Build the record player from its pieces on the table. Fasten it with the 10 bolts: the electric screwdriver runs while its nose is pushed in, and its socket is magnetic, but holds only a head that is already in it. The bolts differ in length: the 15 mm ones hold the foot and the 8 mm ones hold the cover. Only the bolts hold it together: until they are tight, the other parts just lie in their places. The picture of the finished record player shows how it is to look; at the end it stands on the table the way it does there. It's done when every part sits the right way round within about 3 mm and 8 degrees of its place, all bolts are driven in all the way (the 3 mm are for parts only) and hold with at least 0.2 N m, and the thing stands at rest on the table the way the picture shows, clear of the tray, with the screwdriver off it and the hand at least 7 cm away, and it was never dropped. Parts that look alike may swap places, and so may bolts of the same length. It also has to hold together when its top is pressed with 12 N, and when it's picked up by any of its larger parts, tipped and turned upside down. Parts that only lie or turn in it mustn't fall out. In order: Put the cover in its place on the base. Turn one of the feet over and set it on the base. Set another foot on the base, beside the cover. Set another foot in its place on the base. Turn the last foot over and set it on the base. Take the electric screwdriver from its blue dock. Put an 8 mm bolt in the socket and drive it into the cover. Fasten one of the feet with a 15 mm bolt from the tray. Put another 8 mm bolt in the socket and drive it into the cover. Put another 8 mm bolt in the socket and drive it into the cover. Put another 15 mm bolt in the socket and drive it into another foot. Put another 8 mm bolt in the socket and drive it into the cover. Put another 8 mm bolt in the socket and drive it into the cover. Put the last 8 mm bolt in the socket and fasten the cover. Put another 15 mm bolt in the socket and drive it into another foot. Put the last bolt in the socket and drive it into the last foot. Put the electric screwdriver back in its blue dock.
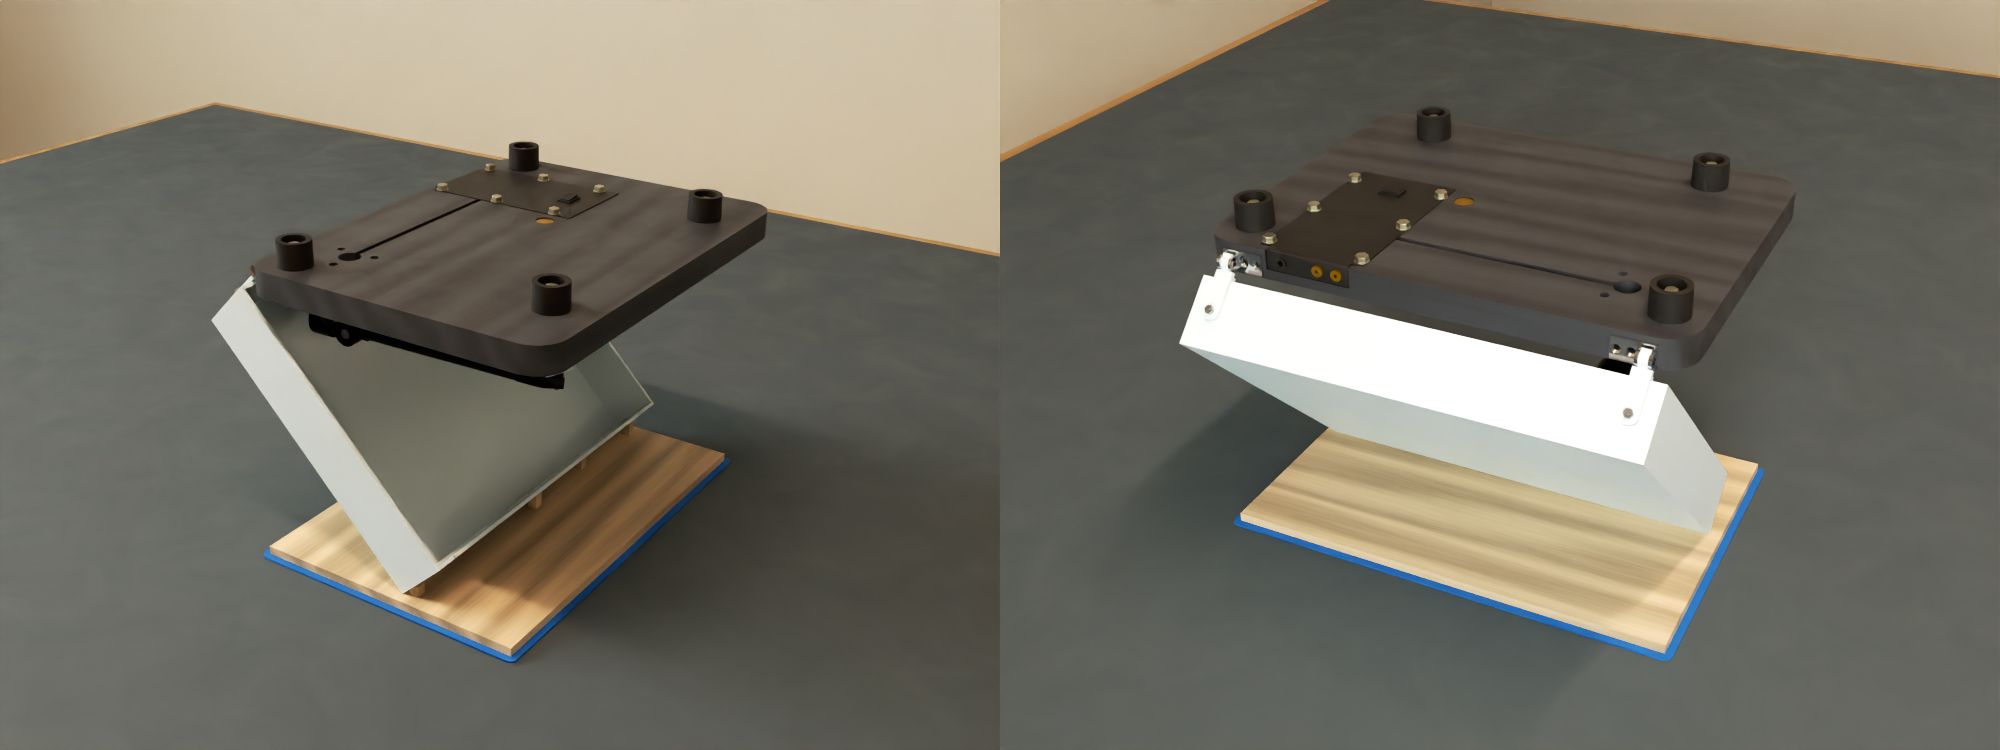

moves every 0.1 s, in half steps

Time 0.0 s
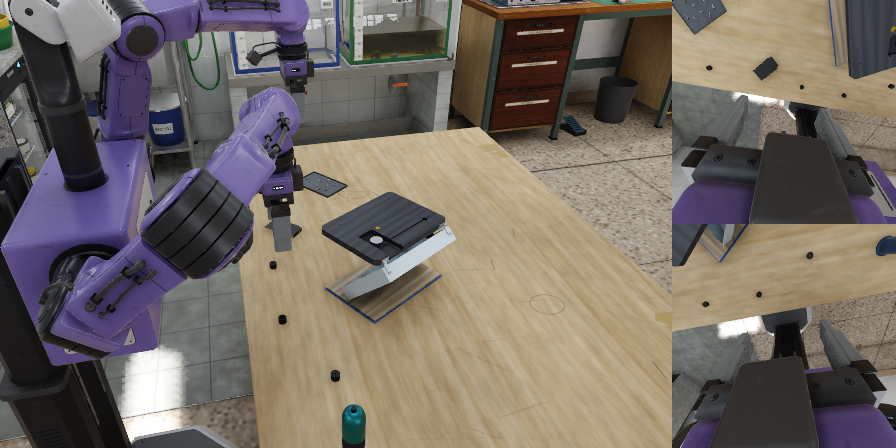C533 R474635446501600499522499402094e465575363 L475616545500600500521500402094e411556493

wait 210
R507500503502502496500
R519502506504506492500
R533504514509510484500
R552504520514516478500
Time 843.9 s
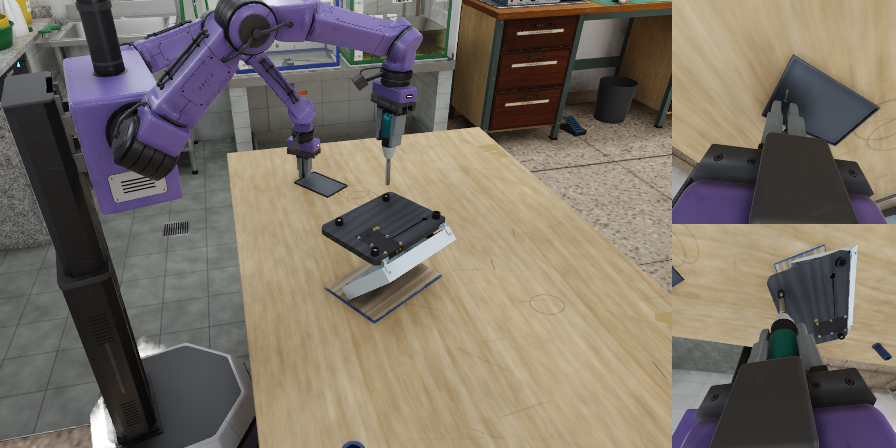C533 R529628526493600494559499419035e461554490 L473703628501600499591499459010e422585617

L499510498
L499508498
L499508498
L500506500
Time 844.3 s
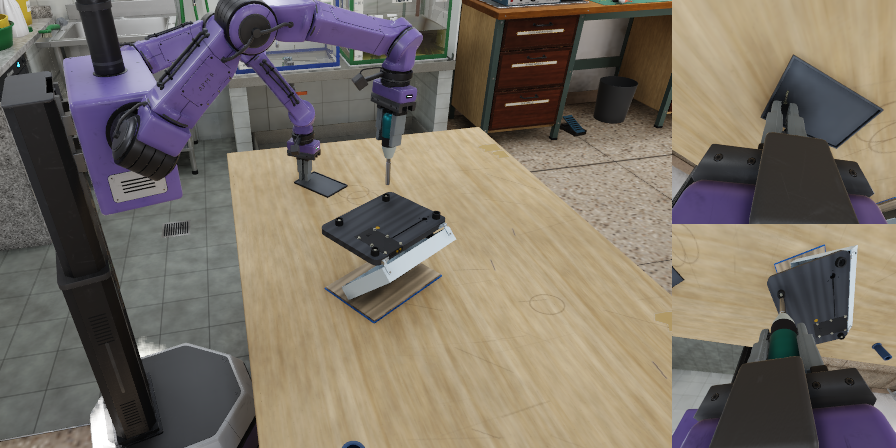C533 R530628526493600494559499419035e461554490 L473705628500600499591499459010e422586617

L500506500
L500506500
L500506500
L500506500
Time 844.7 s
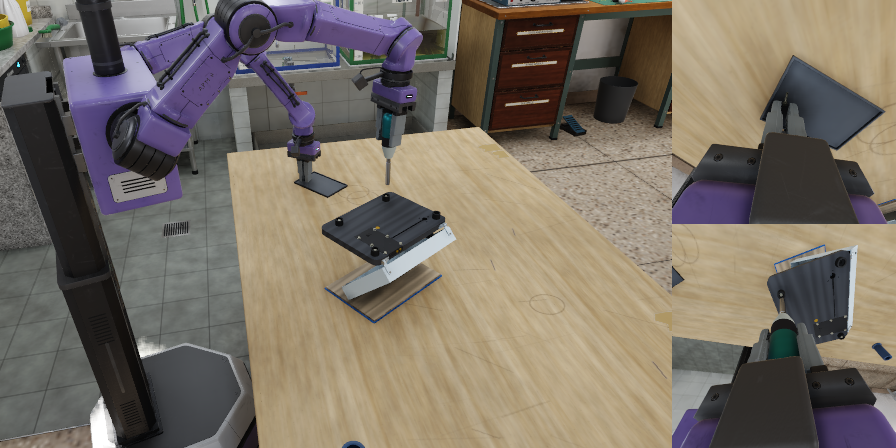C533 R530628526493600494559499419035e461554490 L473706628500600499591499459010e423587617

hold
hold
hold
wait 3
L500500500500500500497
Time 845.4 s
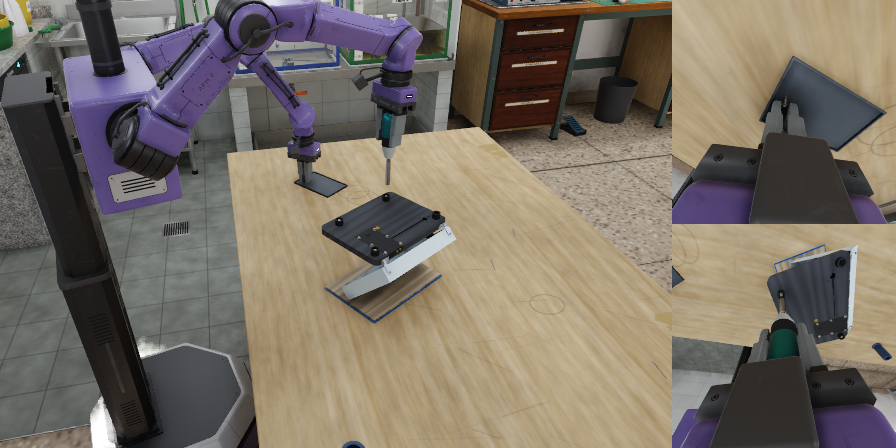C533 R530628526493600494559499419035e461554490 L473706628501600499591499459010e423587617

hold
hold
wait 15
L497498499
L497496499
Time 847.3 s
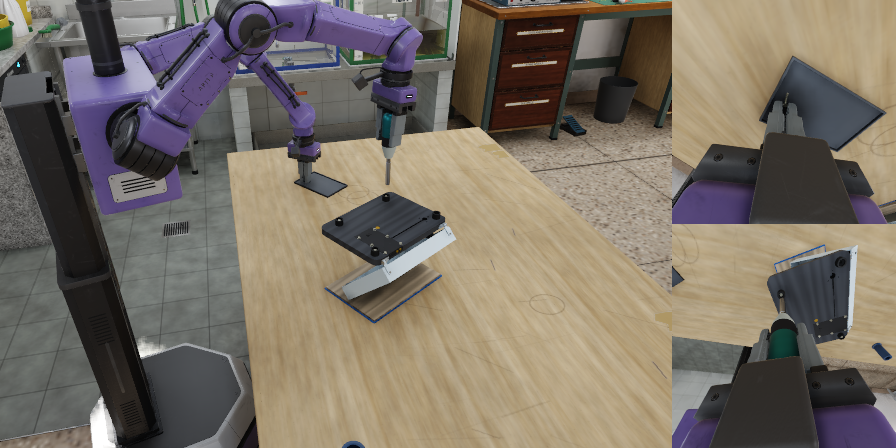C533 R530628526493600494559499419035e461554490 L473706628500600499591499459007e423587617

L497490499
L498484501
L502480499
L504476492
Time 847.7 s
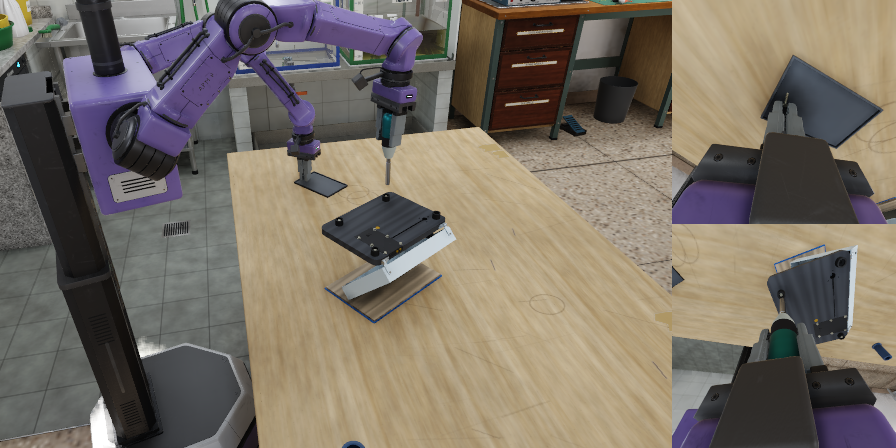C533 R530628526493600494559499419035e461554490 L473704628501600499591499459007e422586617

L510478486
L513486479
L511496478
L511508480
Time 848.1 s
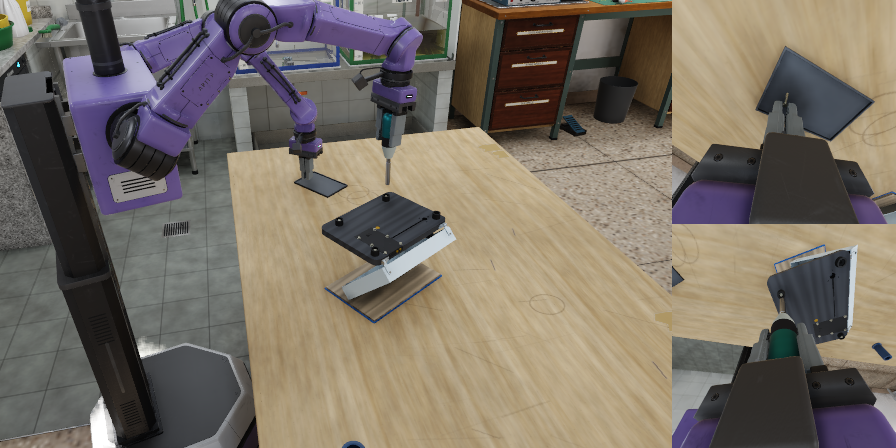C533 R529628526493600494559499419035e461554490 L475702625500600499591499459007e423584615

L507514486
L504518492
L501516497
L500512500
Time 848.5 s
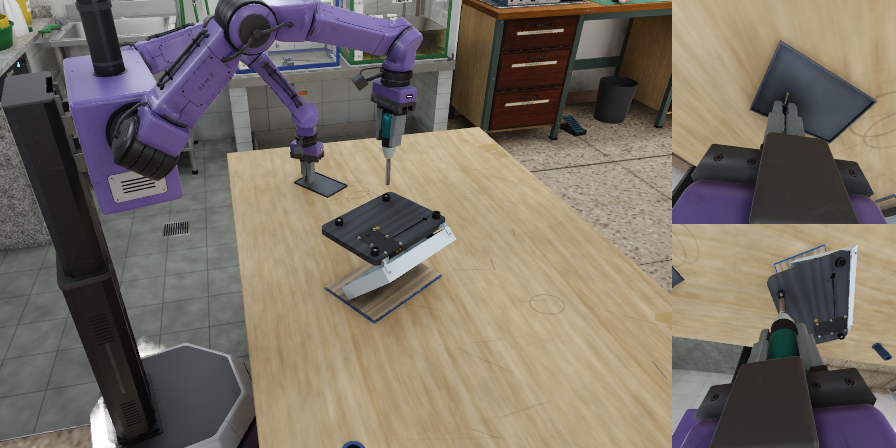C533 R530628526493600494559499419035e461554490 L476704624500600499591499459007e424586614

hold
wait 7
L500500500
L499502498
hold
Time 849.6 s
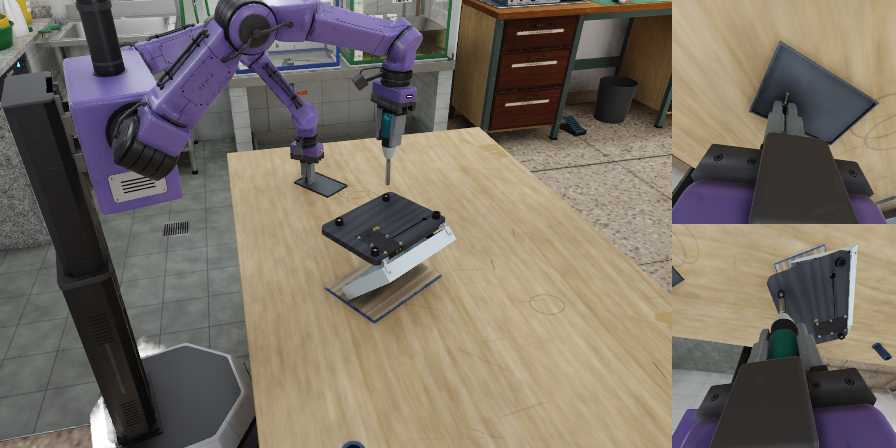C533 R530628526493600494559499419035e461554490 L476705624500600499591499459007e424587614

L499504498
hold
L500504500
L500504500
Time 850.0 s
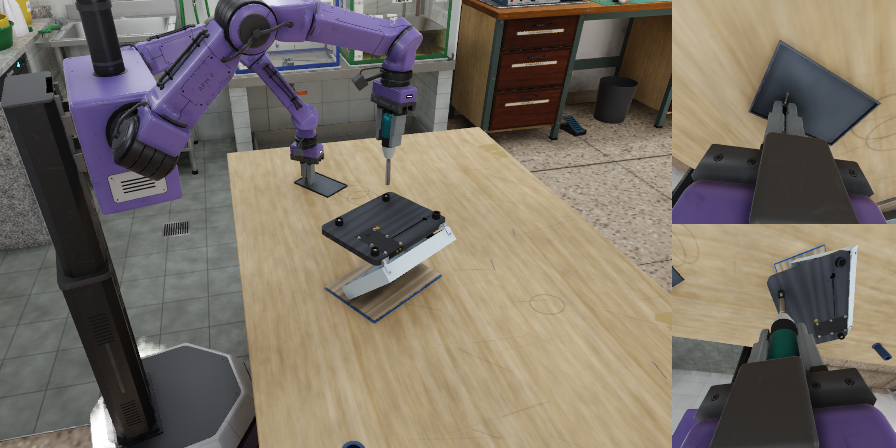C533 R530628526493600494559499419035e461554490 L476706624500600499591499459007e424588614

hold
hold
hold
hold
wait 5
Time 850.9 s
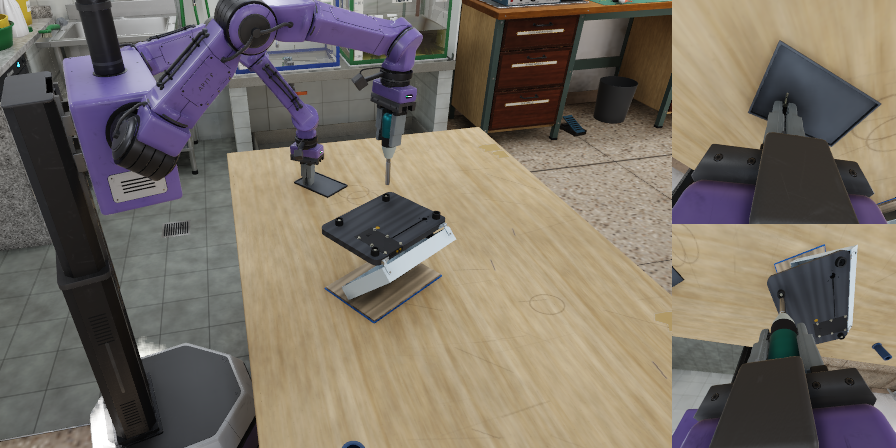C533 R529628526493600494559499419035e461554490 L476706624501600499591499459007e424588614

L500500500500500500504
hold
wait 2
L497498499
hold
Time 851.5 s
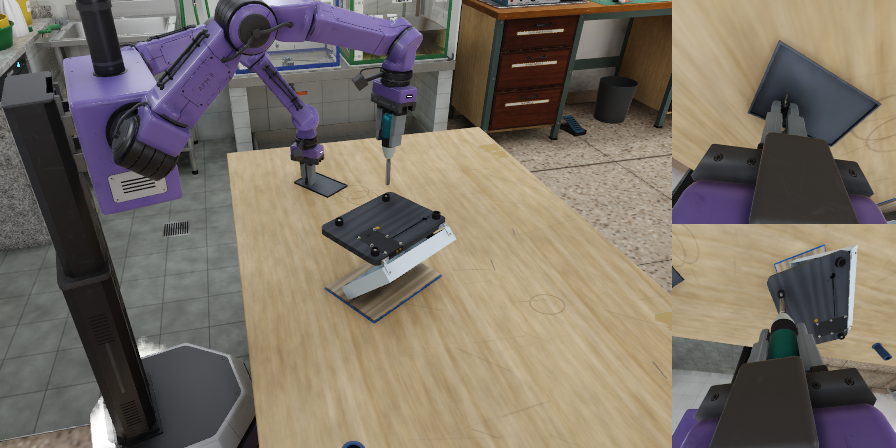C533 R530628526493600494559499419035e461554490 L476706624500600499591499459011e424588614

hold
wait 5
L500498500
L500496500
L500492500
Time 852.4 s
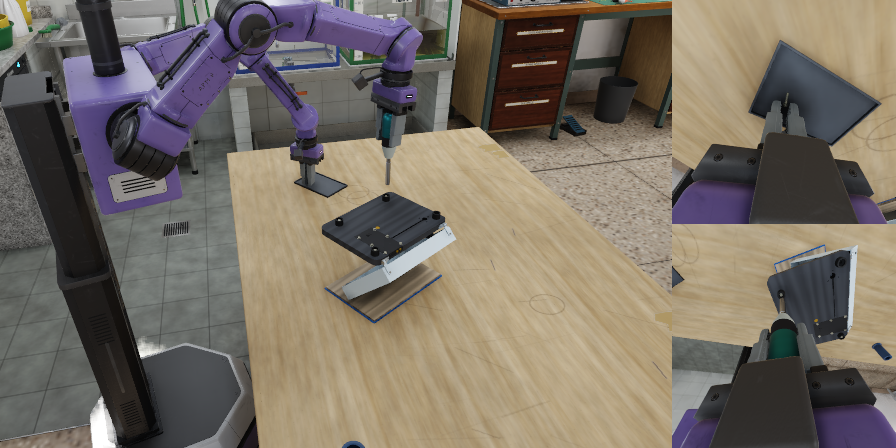C533 R530628526493600494559499419035e461554490 L476706624500600499591499459011e424588614

L500484500
L499478498
L499472498
L499472498
